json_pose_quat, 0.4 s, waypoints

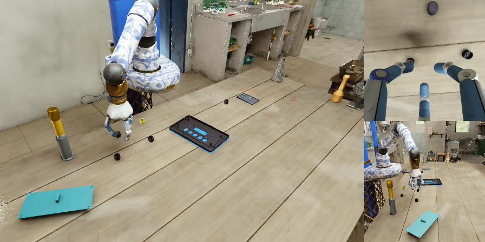R 445 -380 104, -1 1 -100, 58 82 1, 43, tips 0 -31 147, 25 14 147, -25 14 147. Base. Camera 1132 -711 679, -60 56 -57, 66 75 4
{"arm": {"position": [0.445, -0.380, 0.104], "rotation": [0.007, -0.302, -0.953, -0.005], "gripper": 0.043, "thumb": [0.000, -0.031, 0.147], "index": [0.025, 0.014, 0.147], "middle": [-0.025, 0.014, 0.147]}, "base": [0.000, 0.000, 0.000]}

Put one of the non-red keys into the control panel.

{"arm": {"position": [0.452, -0.424, 0.063], "rotation": [-0.001, -0.343, -0.939, -0.002], "gripper": 0.045, "thumb": [0.000, -0.030, 0.146], "index": [0.027, 0.016, 0.147], "middle": [-0.027, 0.016, 0.147]}}
